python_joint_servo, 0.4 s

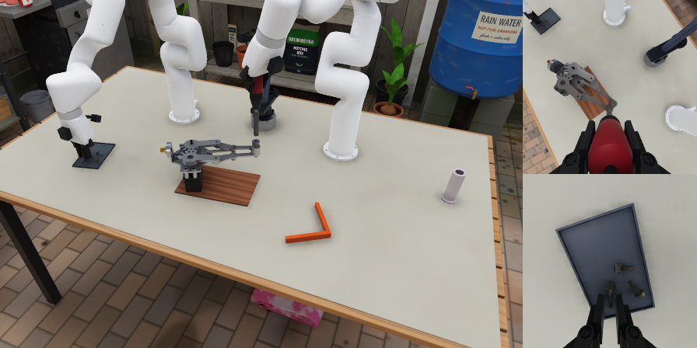R joints 1 13 -23 136 9 32 154, 458 -498 45, -1 0 -100, 6 100 0, 15. L joints 4 -25 15 119 28 91 77, 337 110 368, -19 -32 -93, -87 49 1, 37. Camera 1285 499 881, -72 -28 -64, -37 93 0
right.servo_j([0.010, 0.229, -0.398, 2.378, 0.161, 0.561, 2.683])
right.gripper.move(0.015)
left.servo_j([0.073, -0.436, 0.258, 2.076, 0.481, 1.580, 1.349])
left.gripper.move(0.037)

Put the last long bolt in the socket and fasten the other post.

right.servo_j([0.001, 0.273, -0.379, 2.382, 0.200, 0.515, 2.658])
left.servo_j([0.073, -0.435, 0.257, 2.073, 0.481, 1.583, 1.349])
left.gripper.move(0.028)
